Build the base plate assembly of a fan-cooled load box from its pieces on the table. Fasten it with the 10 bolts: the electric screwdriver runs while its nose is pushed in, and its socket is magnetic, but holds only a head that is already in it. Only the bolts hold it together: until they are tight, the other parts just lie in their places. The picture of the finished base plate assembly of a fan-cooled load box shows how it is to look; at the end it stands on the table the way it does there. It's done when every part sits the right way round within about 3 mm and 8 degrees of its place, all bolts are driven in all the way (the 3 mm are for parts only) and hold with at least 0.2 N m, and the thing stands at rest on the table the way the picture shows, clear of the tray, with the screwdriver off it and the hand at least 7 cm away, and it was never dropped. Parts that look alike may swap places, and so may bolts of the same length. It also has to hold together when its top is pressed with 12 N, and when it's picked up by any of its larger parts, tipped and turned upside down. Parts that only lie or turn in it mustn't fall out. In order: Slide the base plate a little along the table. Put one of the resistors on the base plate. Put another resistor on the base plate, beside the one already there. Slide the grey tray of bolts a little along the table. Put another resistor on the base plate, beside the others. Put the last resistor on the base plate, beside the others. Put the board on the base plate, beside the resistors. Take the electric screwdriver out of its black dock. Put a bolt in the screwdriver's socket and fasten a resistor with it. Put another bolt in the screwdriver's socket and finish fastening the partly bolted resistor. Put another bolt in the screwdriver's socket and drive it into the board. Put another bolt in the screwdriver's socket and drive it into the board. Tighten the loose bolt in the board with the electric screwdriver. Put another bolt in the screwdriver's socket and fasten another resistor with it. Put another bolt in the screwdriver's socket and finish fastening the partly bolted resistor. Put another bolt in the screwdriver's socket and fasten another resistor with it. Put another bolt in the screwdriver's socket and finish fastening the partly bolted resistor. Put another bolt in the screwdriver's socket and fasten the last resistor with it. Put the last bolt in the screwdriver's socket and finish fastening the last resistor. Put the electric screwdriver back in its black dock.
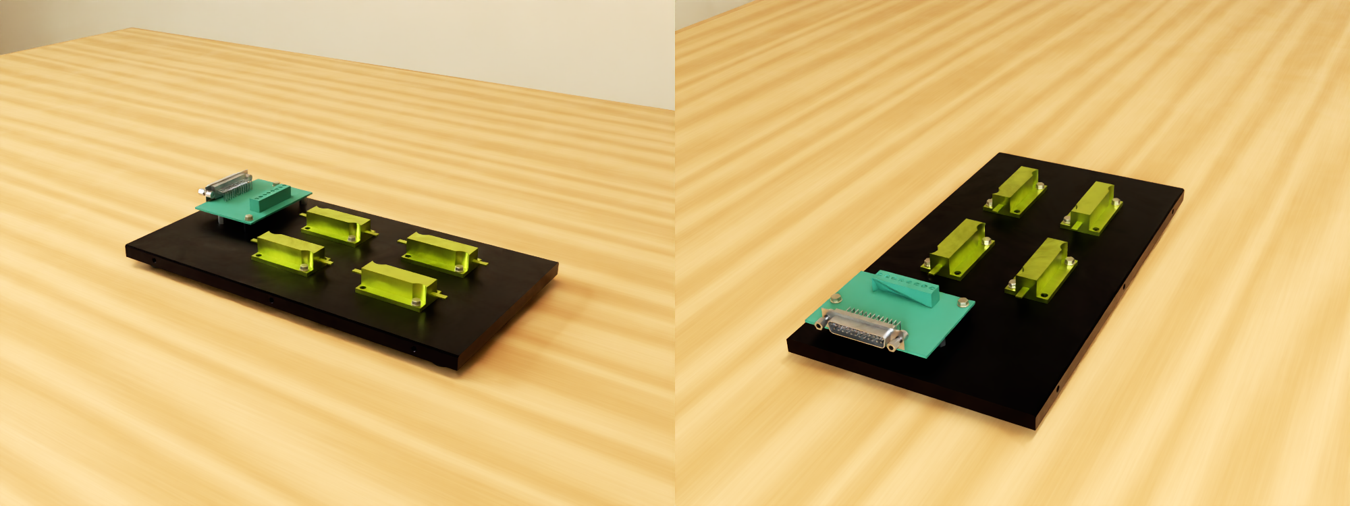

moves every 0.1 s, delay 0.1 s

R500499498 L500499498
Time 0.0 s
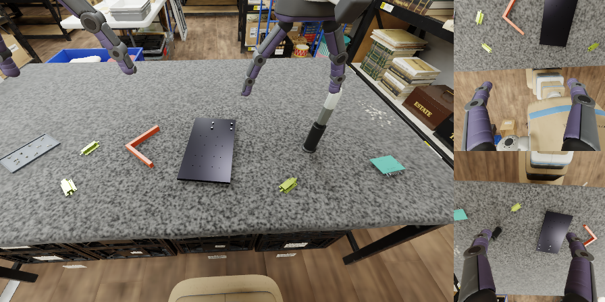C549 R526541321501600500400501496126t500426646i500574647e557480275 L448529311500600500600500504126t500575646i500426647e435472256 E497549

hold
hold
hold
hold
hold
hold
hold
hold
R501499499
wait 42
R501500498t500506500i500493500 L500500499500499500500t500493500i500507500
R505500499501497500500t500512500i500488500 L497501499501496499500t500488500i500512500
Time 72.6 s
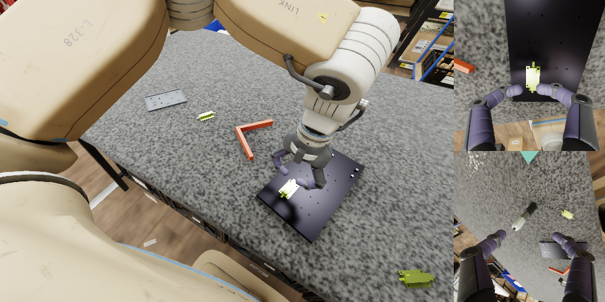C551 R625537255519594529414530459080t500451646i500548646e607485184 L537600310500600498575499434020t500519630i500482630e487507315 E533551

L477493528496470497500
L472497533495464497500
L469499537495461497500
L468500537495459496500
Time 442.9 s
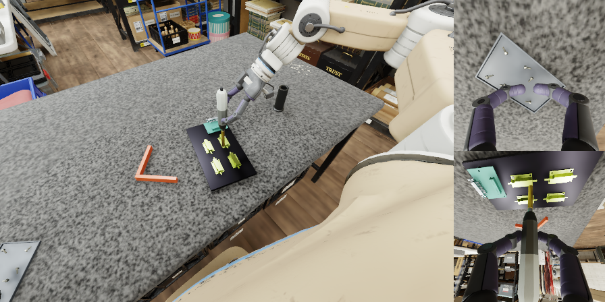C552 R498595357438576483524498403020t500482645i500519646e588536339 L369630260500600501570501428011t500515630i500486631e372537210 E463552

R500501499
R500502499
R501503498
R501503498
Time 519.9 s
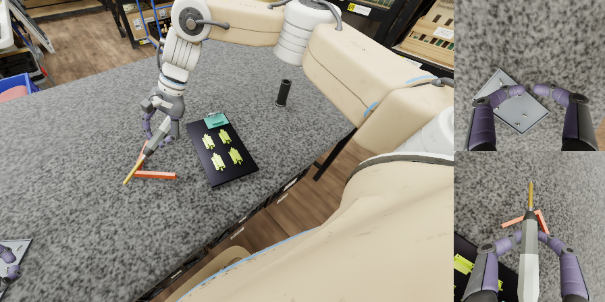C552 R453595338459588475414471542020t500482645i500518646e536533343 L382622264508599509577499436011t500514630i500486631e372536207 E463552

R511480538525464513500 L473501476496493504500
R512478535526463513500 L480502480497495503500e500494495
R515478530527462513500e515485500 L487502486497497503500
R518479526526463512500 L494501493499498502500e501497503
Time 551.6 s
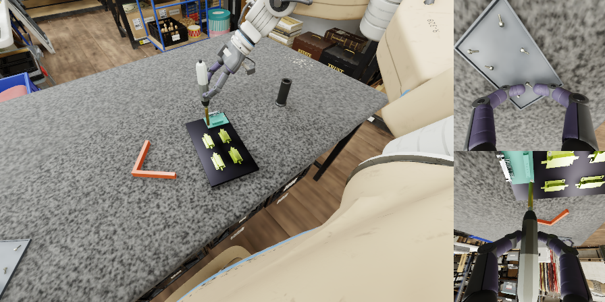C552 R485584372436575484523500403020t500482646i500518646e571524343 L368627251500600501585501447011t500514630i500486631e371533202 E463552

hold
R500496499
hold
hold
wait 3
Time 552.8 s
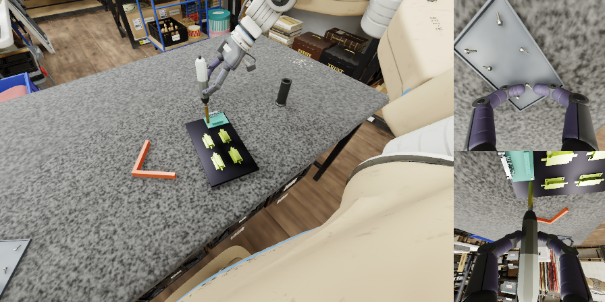C552 R485582372436575484523500403020t500482646i500518646e571522343 L368628251500600501585500447011t500514630i500486631e371534202 E463552

L501502499
L500498499
L500498499
hold
hold
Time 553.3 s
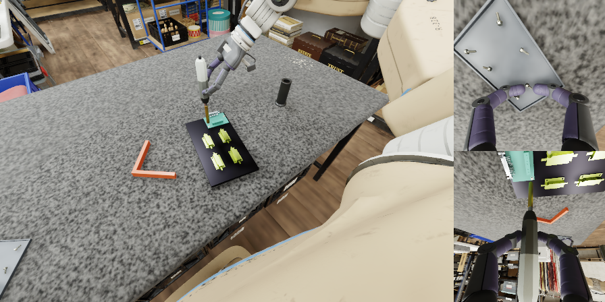C552 R485582372436575484523500403020t500482646i500518646e571522343 L368628251500600501585500447011t500514630i500486631e371534202 E463552

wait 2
Lt500495500i500505500
L501499499
L501500499t500495500i500505500
Lt500496500i500505500
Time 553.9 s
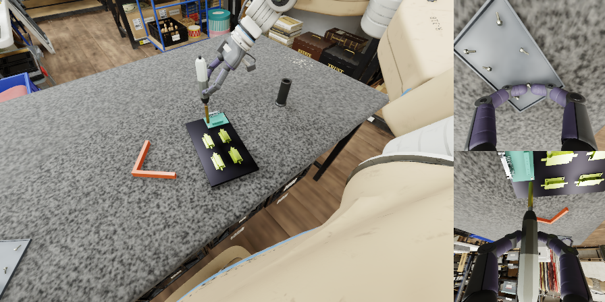C552 R485582372436575484523500403020t500482646i500518646e571522343 L368628251500600501585501447003t500510630i500490631e371534202 E463552

Lt500497500i500505500
Lt500497500i500504500
L500501499t500499498i500504497
Lt500498498i500504497
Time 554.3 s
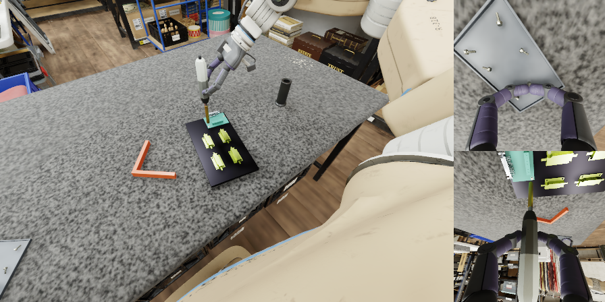C552 R485582372436575484523500403020t500482646i500518646e571522343 L368628251500600501585501447000t500507630i500493631e371534202 E463552

L501500498
Li500505497
Lt500497498i500506497
Rt500534480 L500500499t500496498i500507497
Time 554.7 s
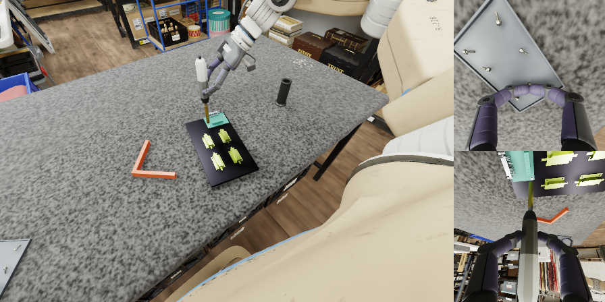C552 R485582372436575484523500403020t500482646i500518646e571522343 L368629251500600501585501447000t500507629i500493630e371534202 E463552

Li500507496
Lt500495497i500508496
Rt500533481 Lt500494497i500509495
Ri500454470 Lt500494496
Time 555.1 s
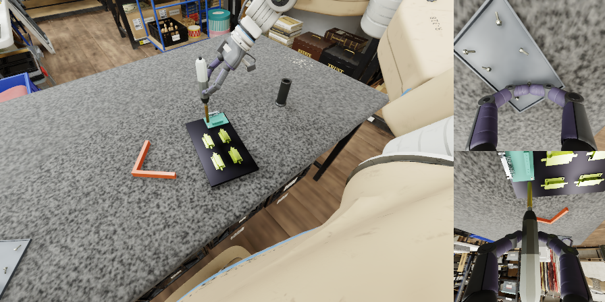C552 R485582372436575484523500403020t500483645i500519646e571522343 L368629251500600501585500447000t500507629i500494630e371534202 E463552

Li500510494
Lt500493496i500511494e499527497
L501499499t500492495i500512493
L500496496i500512492
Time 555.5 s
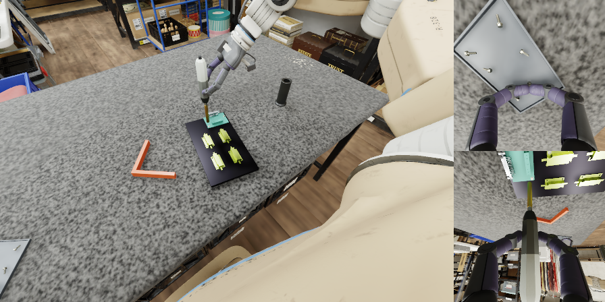C552 R485581372436575484523500403020t500482645i500519646e571522343 L368628251500600501585501447000t500507629i500494630e371537201 E463552

L501492498e501493503
L501487499
L501484500e500485504
L500486499
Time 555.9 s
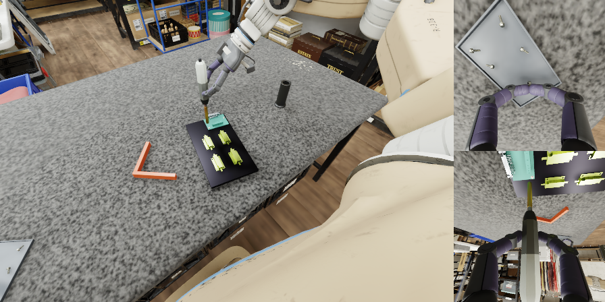C552 R485583373436575484524500403020t500483645i500519646e571523343 L368627251500600501585501447000t500507629i500494630e371540201 E463552

L500489500
hold
L501498499
hold
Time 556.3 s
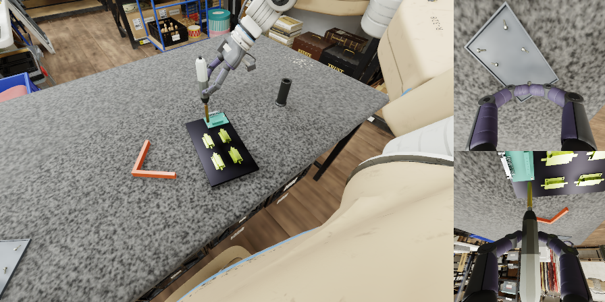C552 R485582372436575484523500403020t500483645i500519646e571522343 L368622251500600501585501447000t500507629i500494630e371535200 E463552

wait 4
R502496500t500533482
R504494501
R508492505
R513492510
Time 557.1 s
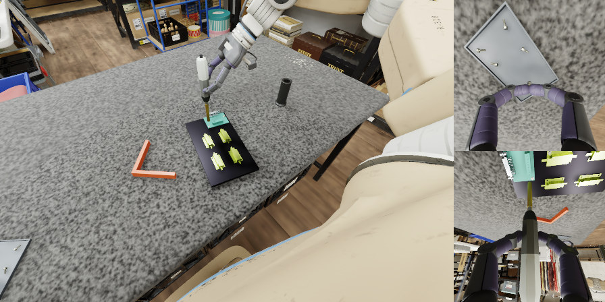C552 R486580373436575484524500403020t500483645i500519646e571522343 L368622251500600501585500447000t500507629i500494630e371535200 E463552

R519494516
R522496519
R523500519
R520504515
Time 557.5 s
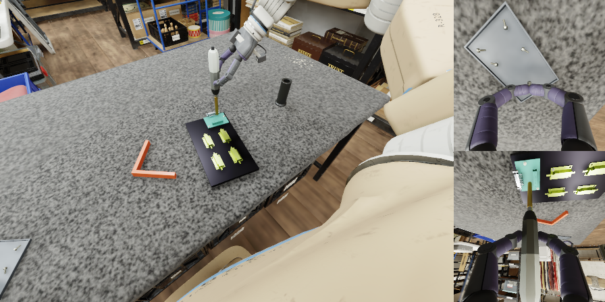C552 R494579381435575484523500403020t500482645i500519646e571521343 L368622251500600501585501447000t500507629i500494630e371535200 E463552

R515506511
R509506507500500500500
R504505502
R501503500
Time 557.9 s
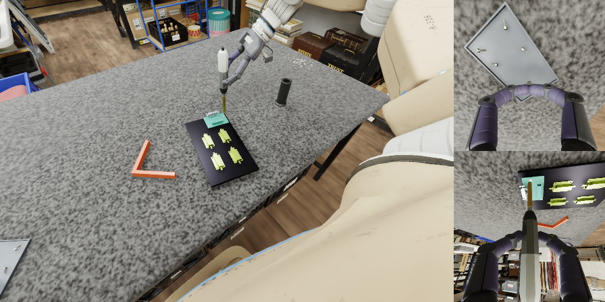C552 R499582385436575484524499403020t500482645i500519646e569521343 L368621251500600501585501447000t500507629i500494630e371535200 E463552

Ri500454469
hold
hold
Li500513492
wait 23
Rt500532482
hold
hold
hold
hold
hold
hold
hold
hold
R500498497
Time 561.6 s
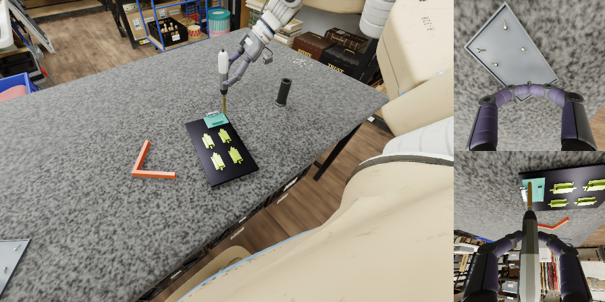C552 R499583386436575484524499403020t500482645i500519646e569522343 L368622251500600501585500447000t500507629i500494630e371535200 E463552

R500498496
R500498496
hold
hold
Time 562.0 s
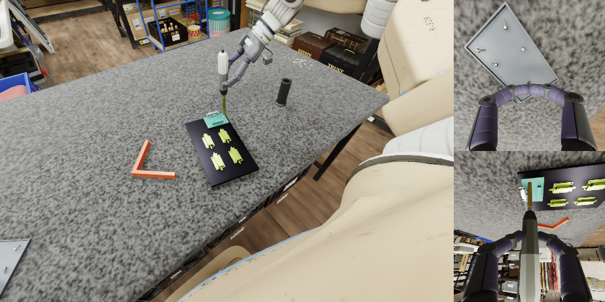C552 R499583385436575484524499403020t500482645i500519646e570522343 L368621251500600501585500447000t500507629i500494630e371535200 E463552

R500500498
R500501498 Li500513491
R501501498
R501500498
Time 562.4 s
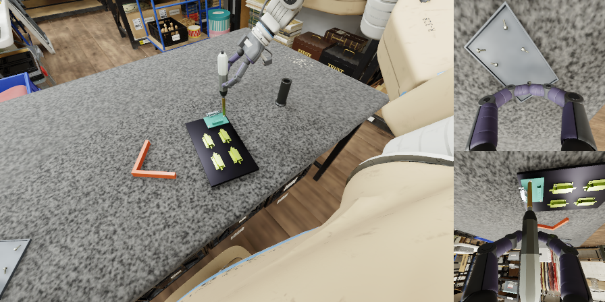C552 R499584385436575484524499403020t500482645i500519646e570523343 L368622251500600501585500447000t500507629i500494630e371535200 E463552

R500501498
R500501499
R500500499
R501501498
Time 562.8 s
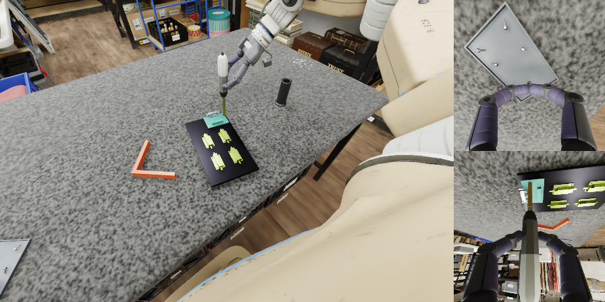C552 R499585385435575484524499403020t500482645i500519646e570523343 L368622251500600501585501447000t500507629i500494630e371535200 E463552

R501498498
hold
R500498499
hold
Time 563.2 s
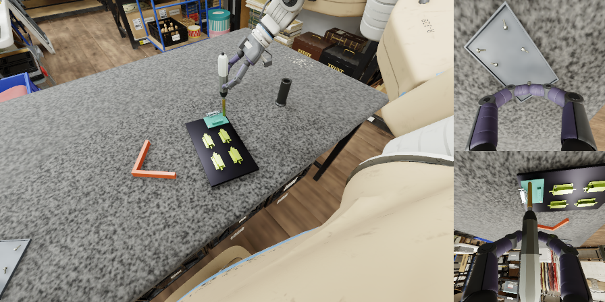C552 R499585385436575484524499403020t500482645i500519646e570523343 L368622251500600501585500447000t500507629i500494630e371535200 E463552

hold
hold
hold
R500499498i500454468
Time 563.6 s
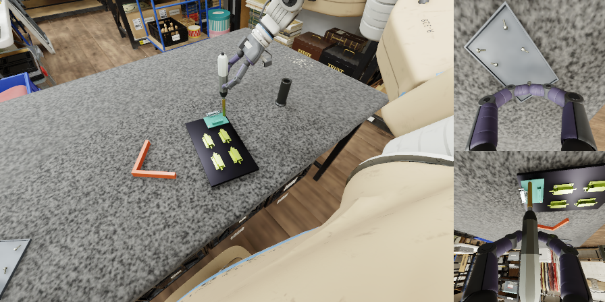C552 R499585385436575484524499403020t500482645i500519646e570523343 L368622251500600501585501447000t500507629i500494630e371535200 E463552

R500501498
R501502498
R501503499
hold
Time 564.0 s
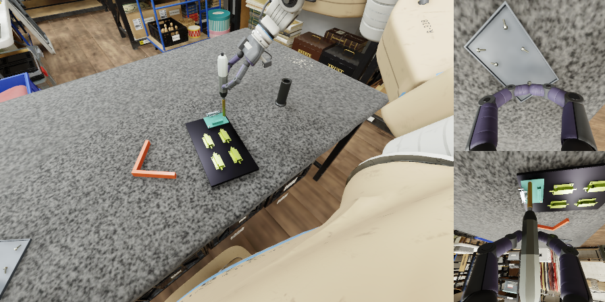C552 R499585385435575484524500403020t500482645i500519646e570523344 L368622251500600501585501447000t500507629i500494630e371535200 E463552

Ri500454469
R501503498
hold
hold
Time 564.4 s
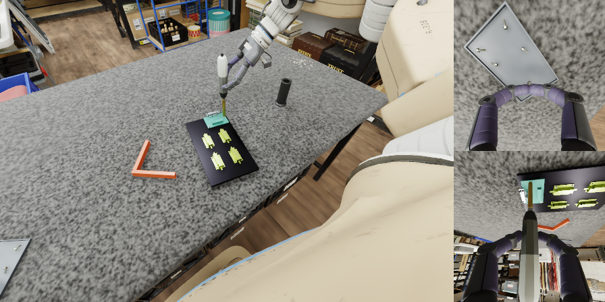C552 R499586385435575484524500403020t500482645i500519646e570524344 L368622251500600501585500447000t500507629i500494630e371535201 E463552

R501502499
R501503499
hold
hold
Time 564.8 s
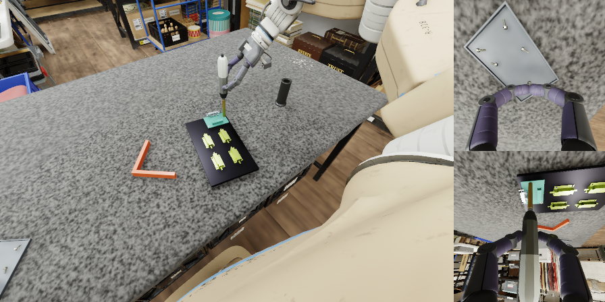C552 R499587385435575484524500403020t500482645i500519646e570524344 L368622252500600501585500447000t500507629i500494630e371535201 E463552

R501503498
hold
hold
hold
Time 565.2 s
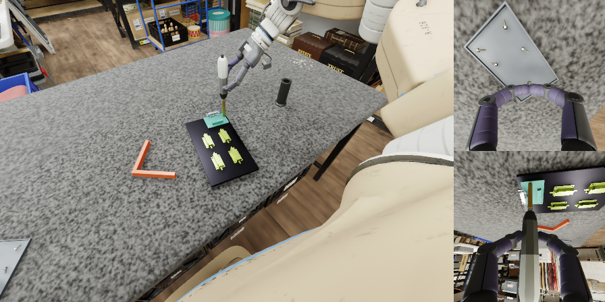C552 R499587385435574484524500403020t500482645i500519646e570524344 L368622252500600501585500447000t500507629i500494630e371535201 E463552

R501503499
hold
hold
R501503498
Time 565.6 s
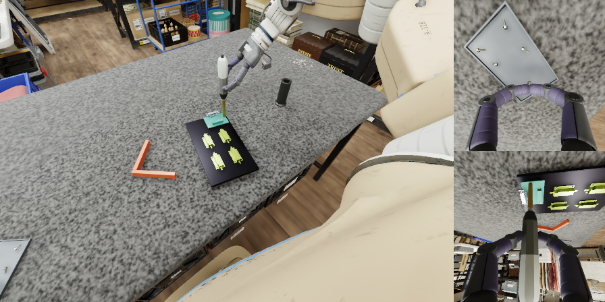C552 R499587385435574484524500403020t500482645i500519646e570524344 L368622252500600501585500447000t500507629i500494630e371535201 E463552

hold
hold
R501503499t500532483
hold
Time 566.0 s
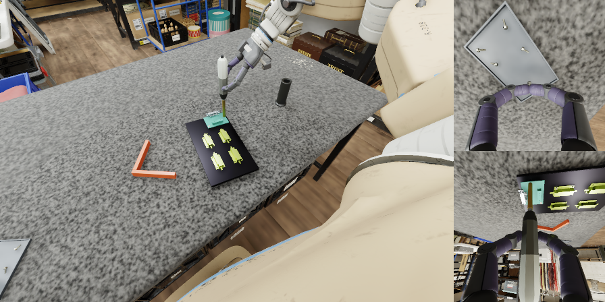C552 R499587385435574484524500403020t500482645i500519646e570525344 L368622252500600501585500447000t500507629i500494630e371535201 E463552

hold
hold
hold
hold
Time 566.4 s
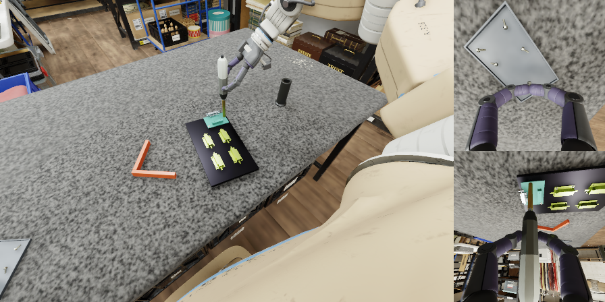C552 R499587385435574484524500403020t500482645i500519646e570525344 L368622252500600501585500447000t500507629i500494630e371535201 E463552

hold
R501503498t500534482i500456471
Rt500534481
R501503498
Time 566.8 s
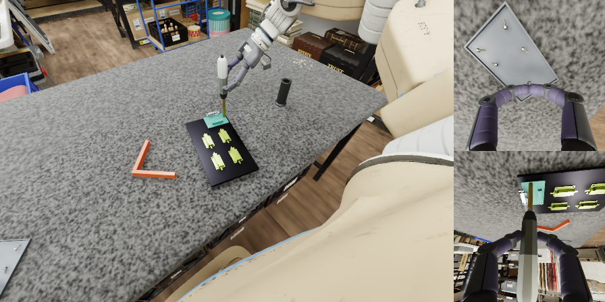C552 R499587385435574484524500403020t500481646i500518645e570525344 L368622252500600501585500447000t500507629i500494630e371535201 E463552

hold
R501504498
hold
hold
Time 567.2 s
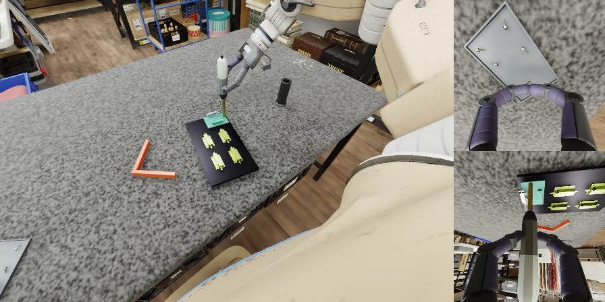C552 R499588385435574484524500403020t500482646i500518645e570525344 L368622252500600501585500447000t500507629i500494630e371535201 E463552

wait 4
Lt500493496
hold
hold
R501502499 Lt500493495
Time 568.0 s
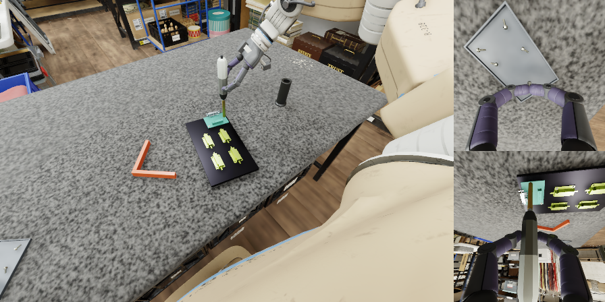C552 R499588385435574484524500403020t500482646i500518645e570525344 L368622252500600501585500447000t500507630i500494630e371535201 E463552

R501501499
R501498499
R500494499
R500490498
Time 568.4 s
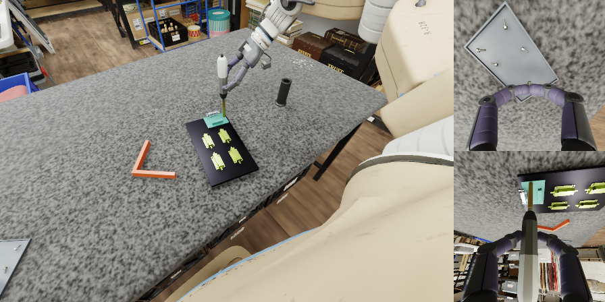C552 R499587385435575484524500403020t500482646i500518645e570524344 L368622252500600501585500447000t500507629i500494630e371535201 E463552

R500487498
R500485498
R500489498
R500493498
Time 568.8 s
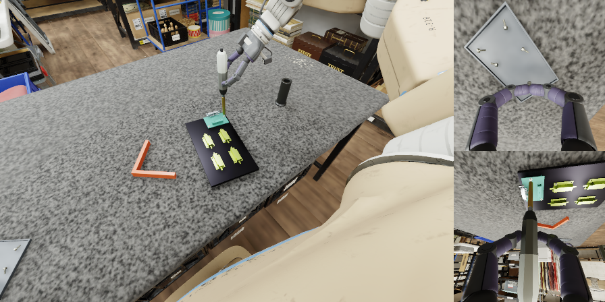C552 R499583385436575484524500403020t500482646i500518645e570522343 L368621251500600501585501447000t500507629i500494630e371535200 E463552

hold
hold
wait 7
R498497498499501499500 L502499500
R494495496497504499500 L504498502501501500500
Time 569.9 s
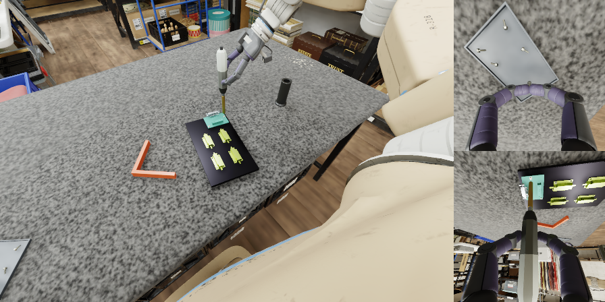C552 R499582385436575484524499403020t500482646i500518645e569521343 L368621251500600501585501447000t500507629i500494630e371535200 E463552

R488494494494510497500 L508497506501502499500
R480493491489516495500 L515498511502503498500e502497511
R472494487485522493500e483504503 L523499518503505497500
R466495484481529491500 L530500525504507496500e504501519
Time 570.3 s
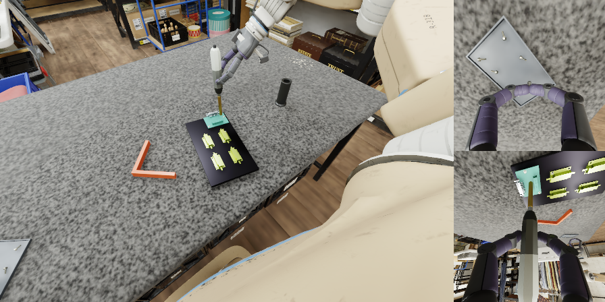C552 R493581383437576485510489401020t500482646i500518645e567522344 L371622255501600502583500444000t500507629i500494630e371535202 E463552

R464500481477534489500e473507504 L536500529505508495500
R463500480476535489500 L538498533506508495500e507502524
R466506476475536490500 L540500533506509495500
R471515473474538489500 L541504533506509494500
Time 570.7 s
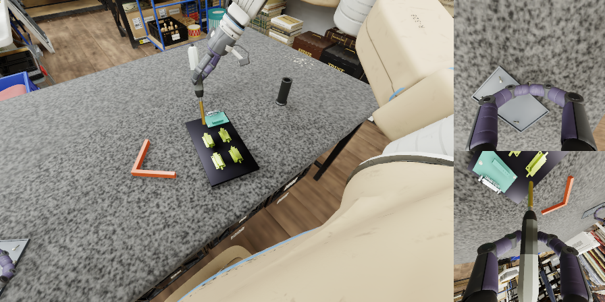C552 R478580376443581489462462416020t500482646i500518645e558522344 L386621267508599509576499435000t500507629i500494630e373534210 E463552

R474514471475537489500 L540502534506509494500
R476515466475537488500 L540502533506509495500
R480515463475537488500 L535503529505508496500
R484516459475537489500e483511499 L530506525505507496500
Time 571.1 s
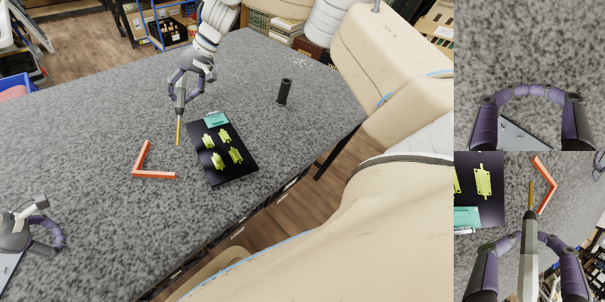C552 R466587364450586487421449467020t500482646i500518645e548528345 L404623282517597514567499426000t500507629i500494630e378538222 E463552

R487516456475537489500 L524508520504505496500
R489515453476535490500t500534481 L515508513503503498500
R489518452477533490500e488520499 L508508506502502499500
R488518450478532490500e488516498 L504506503
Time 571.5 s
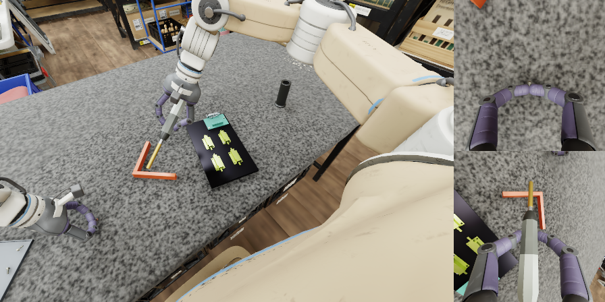C552 R459596346456588481412462529020t500482646i500518645e542536345 L414628291523596517561500421000t500507629i500494630e382543230 E463552

R488519453480528491500 L501504500
R488518456483524493500
R487521461487519494500e484520494
R486521467490514496500
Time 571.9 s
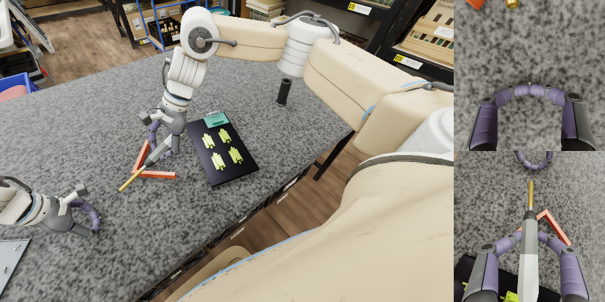C552 R454603327458587473430487571020t500482646i500518645e537543344 L415628292524595518560500420000t500507629i500494630e383544230 E463552

R487518475494508498500
R489514484497504499500 Lt500493496
R492510490
R495506494
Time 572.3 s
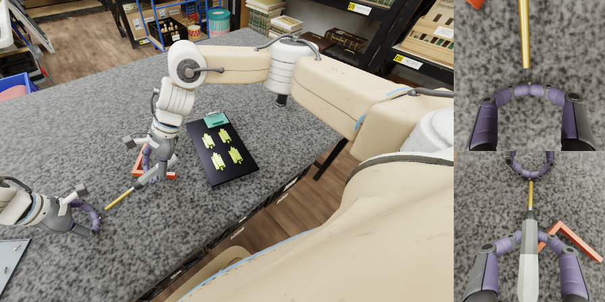C552 R447612316457586471441498581020t500482646i500518645e531550341 L415628292524595518560500420000t500507629i500494630e383544230 E463552

R498502496
R500500498
hold
hold
